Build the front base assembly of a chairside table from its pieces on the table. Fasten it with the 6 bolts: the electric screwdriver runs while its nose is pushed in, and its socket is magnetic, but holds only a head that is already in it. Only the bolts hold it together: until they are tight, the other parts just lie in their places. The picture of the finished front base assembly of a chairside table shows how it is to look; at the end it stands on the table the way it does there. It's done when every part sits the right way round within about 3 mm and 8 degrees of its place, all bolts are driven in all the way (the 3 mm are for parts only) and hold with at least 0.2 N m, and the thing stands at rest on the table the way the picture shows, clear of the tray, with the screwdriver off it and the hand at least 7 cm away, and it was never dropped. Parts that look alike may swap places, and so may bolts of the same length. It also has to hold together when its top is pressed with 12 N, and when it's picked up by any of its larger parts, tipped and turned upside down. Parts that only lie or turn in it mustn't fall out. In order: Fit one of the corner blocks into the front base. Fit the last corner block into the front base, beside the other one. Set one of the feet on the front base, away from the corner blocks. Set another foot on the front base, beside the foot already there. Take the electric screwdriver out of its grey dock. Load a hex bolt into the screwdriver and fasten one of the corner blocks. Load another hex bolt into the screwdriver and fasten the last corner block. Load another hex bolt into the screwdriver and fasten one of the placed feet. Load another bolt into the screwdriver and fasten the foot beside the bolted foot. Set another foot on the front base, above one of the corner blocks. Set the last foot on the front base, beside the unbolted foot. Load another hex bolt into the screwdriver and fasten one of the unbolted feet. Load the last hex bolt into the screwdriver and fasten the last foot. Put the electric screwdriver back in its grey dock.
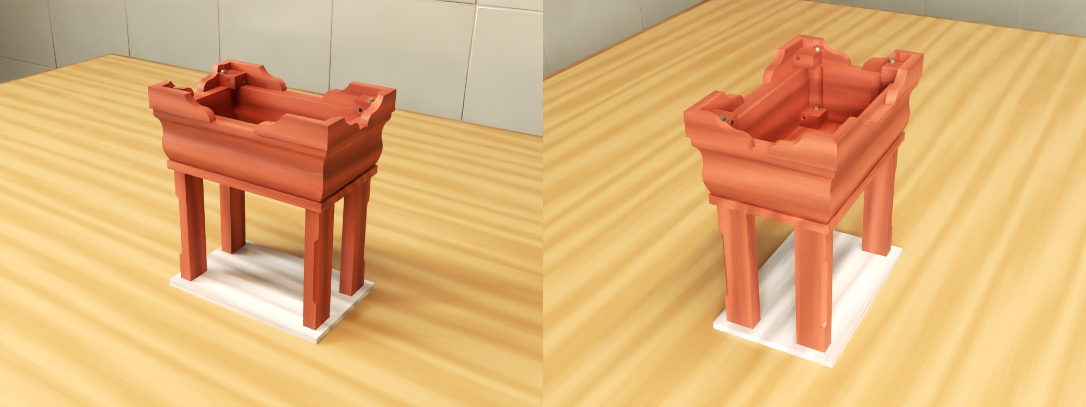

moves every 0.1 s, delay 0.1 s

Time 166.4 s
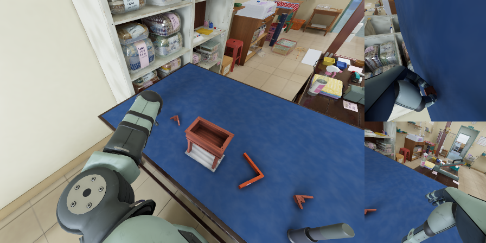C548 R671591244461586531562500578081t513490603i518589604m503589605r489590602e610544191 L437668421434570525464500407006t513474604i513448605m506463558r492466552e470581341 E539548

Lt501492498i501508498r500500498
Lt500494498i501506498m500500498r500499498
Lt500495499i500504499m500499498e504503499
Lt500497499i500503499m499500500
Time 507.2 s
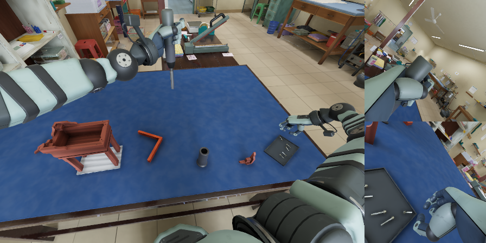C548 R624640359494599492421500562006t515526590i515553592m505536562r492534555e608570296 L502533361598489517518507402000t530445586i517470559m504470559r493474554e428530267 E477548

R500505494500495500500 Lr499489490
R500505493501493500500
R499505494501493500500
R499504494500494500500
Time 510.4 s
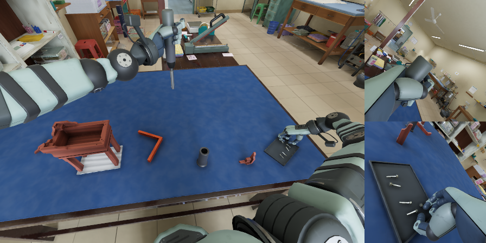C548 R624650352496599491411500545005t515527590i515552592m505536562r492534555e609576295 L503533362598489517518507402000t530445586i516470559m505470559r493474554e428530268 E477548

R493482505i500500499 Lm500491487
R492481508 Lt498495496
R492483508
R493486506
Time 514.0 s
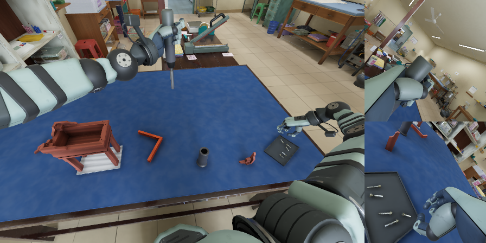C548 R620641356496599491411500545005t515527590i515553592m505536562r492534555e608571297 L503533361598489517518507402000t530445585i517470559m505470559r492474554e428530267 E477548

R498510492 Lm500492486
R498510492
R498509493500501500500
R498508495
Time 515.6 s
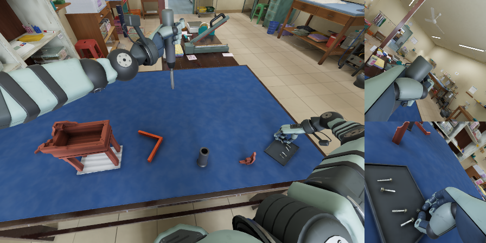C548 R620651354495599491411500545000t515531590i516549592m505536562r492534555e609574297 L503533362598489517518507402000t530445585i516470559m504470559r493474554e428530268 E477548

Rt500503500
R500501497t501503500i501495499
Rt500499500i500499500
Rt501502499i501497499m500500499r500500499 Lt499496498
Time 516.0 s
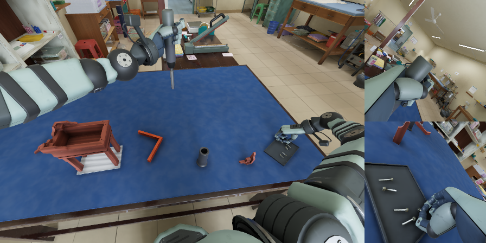C548 R620651353495599491411500545000t514533590i516545592m505536562r492534555e608574297 L503533361598489517518507402000t530445585i516470559m504470559r493474554e428530268 E477548

Rt501503498i501497498m500500498r500500498 Lm500491487
Ri501496498m500500497
Rr500500498
Rm500500498r500500498
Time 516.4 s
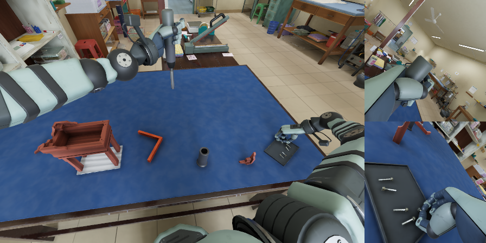C548 R620651353495599491411500545000t515533590i517544591m505536560r492534553e608574297 L503533361598489517518507402000t530445586i516470559m504470559r493474554e428530268 E477548

Rm500500498 Lr498489490
Rm500501498r500501498
hold
Lt498496498i502493485
Lr499489490
R499498497
R499494497
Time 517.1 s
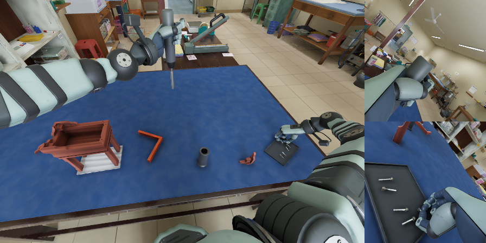C548 R620651353495599491411500545000t515533590i517544591m505537557r492535551e608574297 L503533361598489517518507402000t530445586i517470559m504470559r492474554e428530268 E477548

R498487497m500500499 Lt498495497
R492481498t500504498m500500498r500500499e498494503
R484478499499500501500t500503498r500501498 Lr500489490
R474476500496501503500t500503499
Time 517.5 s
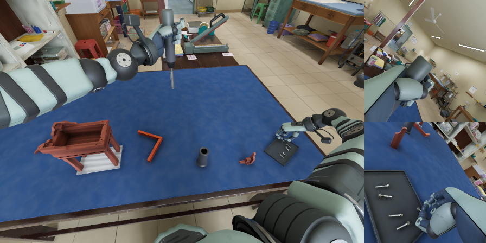C548 R618646353495599490411500545000t515533590i517544591m505537556r492535550e608572297 L502533361598489517518507402000t530445586i517470559m504470559r492474554e428530267 E477548

R465475502493501505500i499498499m500500499r500500499 Lm501491487
R459477502490502507500
R456479501488502509500t500502499i500498499
R454481501486502511500m500500501r500500501 Lr499489490
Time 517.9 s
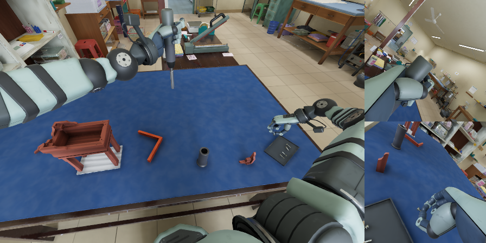C548 R602636354487597478412499548000t514533590i516544592m505537555r492535549e604563301 L502533361598489517518507402000t530445586i517470559m505470559r493474554e428530267 E477548

R453483502485503512500
R454485502484503512500
R453487502484503512500
R452488502483504512500 Lm500491487
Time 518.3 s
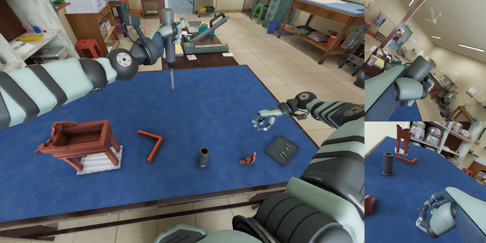C548 R581629355470585457415496552000t514533590i516544592m505537556r492535550e602561303 L503533361598489517518507402000t530445586i517470559m505470559r493474554e428530267 E477548

R452489501483504512500
R452490501483503513500 Lt499495496
R451491501483503513500
R452492501483504513500
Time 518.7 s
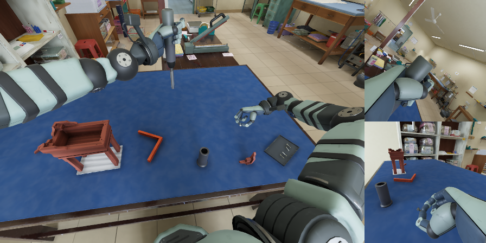C548 R560624355453563438418495557000t514533590i516544592m505537556r492535550e601566305 L503533361598489517518507402000t530445585i517470559m505470559r493474554e428530267 E477548

R452493501483504513500m500500501
R453493501483504512500 Lr498489490
R452492502484504512500
R451491502484504513500 Lt498496498i501493486
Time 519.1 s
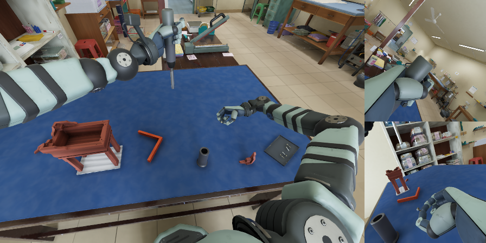C548 R538621356440535428422497563000t514533590i516544592m505537556r492535550e599575308 L503533361598489517518507402000t530445585i517470559m505470559r492474554e428530267 E477548

R450492501483504513500 Lm499491487
R450492500483504513500 Lr499489490
R450492500484504512500
R450492500485504512500
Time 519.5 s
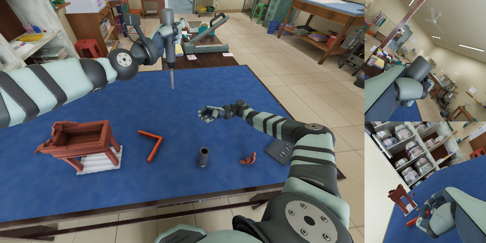C548 R517617357433504426426500567000t514533590i516544592m505537556r492535550e593588312 L503533361598489517518507402000t530445585i516470559m504470559r492474554e428530267 E477548

R450491499486503511500
R454489499488503509500 Lm501491487
R459488499490502507500
R468490499494501504500
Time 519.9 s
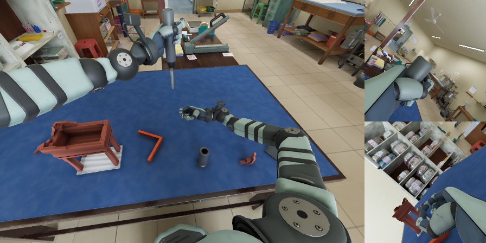C548 R496612357431478431429503570000t514533590i516544592m505537556r492535550e585597315 L503533361598489517518507402000t530445585i516470559m504470559r492474554e428530267 E477548

R478492499498501502500 Lr500489490
R489494499
hold
Ri500497498
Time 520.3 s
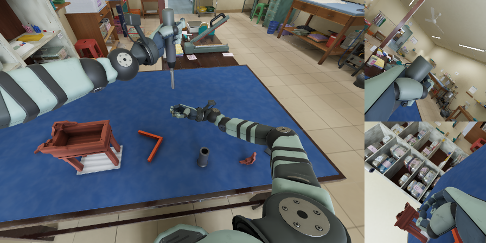C548 R488609357431474432429503570000t514533590i516544592m505537556r492535550e580599318 L503533361598489517518507402000t530445585i516470559m505470559r493474554e429530267 E477548

hold
hold
Lr499489490
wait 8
Rt500502499
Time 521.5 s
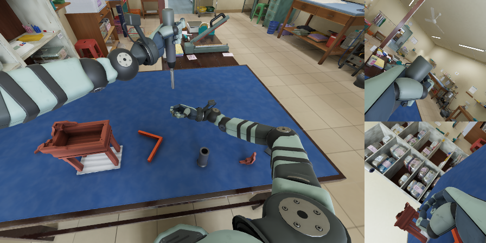C548 R488609357431474432429503570000t514533590i516544591m505537556r492535550e580599318 L503533361598489517518507402000t530445585i516470559m505470559r493474554e429530267 E477548

hold
Lr498489490
hold
Li502493486
Lm500492486r499489490
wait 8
Lr500489490
hold
hold
hold
hold
hold
Lr499489490
hold
hold
hold
hold
hold
Lt499495497i501493485
hold
Lm500491487
hold
Lr498489490
R499498499499500500500
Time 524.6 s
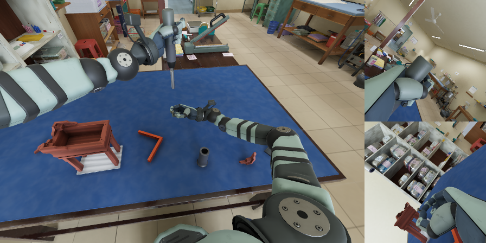C548 R488609357431474432429503570000t514533590i516544591m505537556r492535550e580599318 L503533361598489517518507402000t530445585i516470559m504470559r493474554e429530267 E477548

R500493499498500500500
R500486499497501501500
R501477500495502502500 Lr499489490
R502470499493502503500
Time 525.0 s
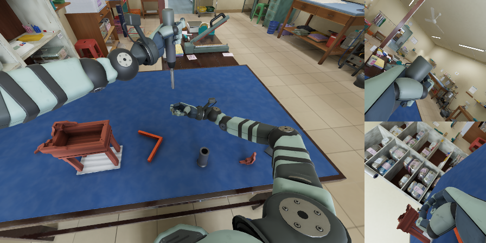C548 R488605358431470434430506571000t514533590i516544591m505537556r492535550e581598317 L503533361598489517518507402000t530445585i516470559m504470559r492474554e429530267 E477548

R502467499492503503500
R501468499493503503500
R501472499494502503500
R501477499496501502500 Lr500489490
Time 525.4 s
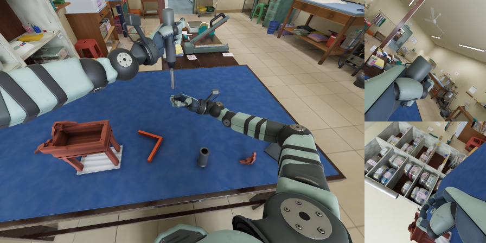C548 R489591358430460441432511573000t514533590i516544591m505537556r492535550e586594316 L503533361598489517518507402000t530445585i516470559m504470559r492474554e428530267 E477548

R500482499
R500487499
R499493498500500500500 Li502493486
hold
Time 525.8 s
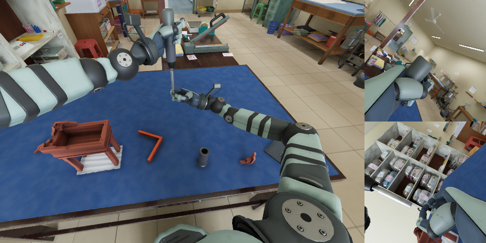C548 R489584359430458442432512573000t514533590i516544591m505537556r492535550e587591316 L503533361598489517518507402000t530445585i516470559m504470559r493474554e428530267 E477548

hold
R500499499
Lr499489490
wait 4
Lt498495498
hold
Lm501491487
hold
Lr498489490
Lt498495496
hold
hold
hold
Lm500491487
Lr499489490
Li501493485
hold
hold
R500498498
R500497499500500499500
